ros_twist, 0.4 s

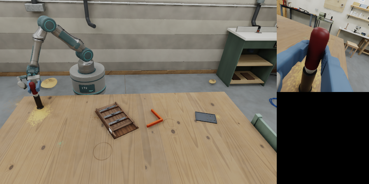R 549 -310 926, 96 24 -15, 24 -97 -1, 33. Base. Camera 1668 285 1654, -82 12 -56, 12 99 3

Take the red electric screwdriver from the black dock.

twist: {linear: {x: -0.004, y: 0.002, z: 0.083}, angular: {x: -0.01, y: 0.00, z: 0.00}}
gripper: {position: 0.023}
cmd_vel: {linear: {x: 0.000, y: 0.000}, angular: {z: 0.000}}
